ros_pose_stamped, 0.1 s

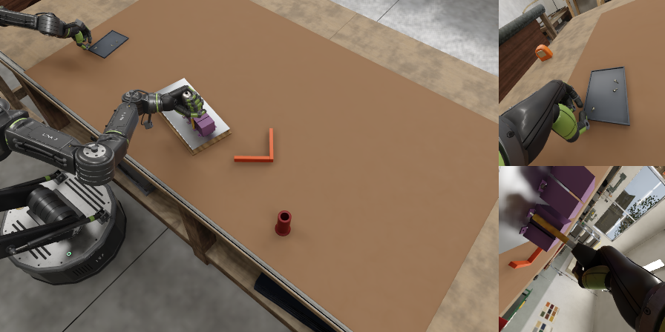R 500 -542 920, 17 -98 -7, 98 18 -7, 0, tips 36 65 102, 20 36 70, 6 35 70, -9 31 65, -22 30 62. L 543 172 779, 16 -14 -98, -79 -61 -4, 1, tips 18 -35 107, 18 -58 108, 6 -43 74, -10 -41 66, -22 -39 59. Base. Camera -36 -1171 1863, 42 35 -84, 64 -77 0
right_pose: {position: {x: 0.4999, y: -0.5420, z: 0.9198}, orientation: {x: 0.451, y: 0.576, z: -0.457, w: 0.507}}
right_gripper: {position: 0.0000}
right_thumb: {thumb_x: 0.0360, thumb_y: 0.0652, thumb_z: 0.1019}
right_index: {index_x: 0.0199, index_y: 0.0362, index_z: 0.0700}
right_middle: {middle_x: 0.0055, middle_y: 0.0349, middle_z: 0.0696}
right_ring: {ring_x: -0.0088, ring_y: 0.0307, ring_z: 0.0648}
right_little: {little_x: -0.0216, little_y: 0.0303, little_z: 0.0618}
left_pose: {position: {x: 0.5433, y: 0.1721, z: 0.7792}, orientation: {x: 0.891, y: -0.441, z: 0.104, w: 0.028}}
left_gripper: {position: 0.0006}
left_thumb: {thumb_x: 0.0178, thumb_y: -0.0353, thumb_z: 0.1065}
left_index: {index_x: 0.0184, index_y: -0.0584, index_z: 0.1079}
left_middle: {middle_x: 0.0064, middle_y: -0.0433, middle_z: 0.0740}
left_ring: {ring_x: -0.0098, ring_y: -0.0406, ring_z: 0.0661}
left_little: {little_x: -0.0216, little_y: -0.0393, little_z: 0.0592}
base: {forward: 0.0000, left: 0.0000, turn_left: 0.000}

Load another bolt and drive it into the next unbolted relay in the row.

right_pose: {position: {x: 0.4995, y: -0.5428, z: 0.9163}, orientation: {x: 0.451, y: 0.577, z: -0.456, w: 0.505}}
right_thumb: {thumb_x: 0.0338, thumb_y: 0.0697, thumb_z: 0.0993}
right_index: {index_x: 0.0216, index_y: 0.0432, index_z: 0.0551}
right_middle: {middle_x: 0.0046, middle_y: 0.0429, middle_z: 0.0585}
right_ring: {ring_x: -0.0100, ring_y: 0.0415, ring_z: 0.0540}
right_little: {little_x: -0.0201, little_y: 0.0403, little_z: 0.0499}
left_pose: {position: {x: 0.5432, y: 0.1720, z: 0.7792}, orientation: {x: 0.891, y: -0.441, z: 0.104, w: 0.028}}
left_thumb: {thumb_x: 0.0179, thumb_y: -0.0353, thumb_z: 0.1069}
left_index: {index_x: 0.0184, index_y: -0.0585, index_z: 0.1079}
left_middle: {middle_x: 0.0064, middle_y: -0.0431, middle_z: 0.0739}
left_ring: {ring_x: -0.0098, ring_y: -0.0406, ring_z: 0.0655}
left_little: {little_x: -0.0215, little_y: -0.0394, little_z: 0.0589}
